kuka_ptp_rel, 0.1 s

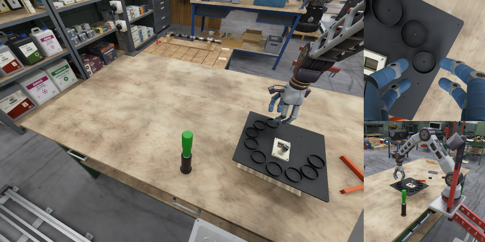R joints -3 38 97 0 45 -16, 868 29 145, 0 0 -100, 95 31 0, 48, tips 19 -32 147, 18 32 146, -18 31 146, -18 -32 146. Torso joints 405. Base. Head 23 48. Camera 286 221 614, 61 27 -74, 40 -92 0

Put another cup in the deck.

GRIP(47.8)
